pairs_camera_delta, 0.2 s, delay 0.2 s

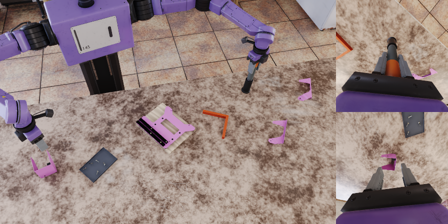R -502 119 1077, 0 58 82, 70 58 -41, 50. L 427 -216 1373, 2 57 82, 82 -48 31, 30. Base. Camera 1932, 0 -57 -82

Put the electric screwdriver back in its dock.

R: position x=+0 y=+0 z=+0 | L: position x=-1 y=-2 z=-3 rotation rx=+0.1 ry=-0.4 rz=+0.1 grip=-10 | base forward=+0 left=+0 turn_left=+0.0
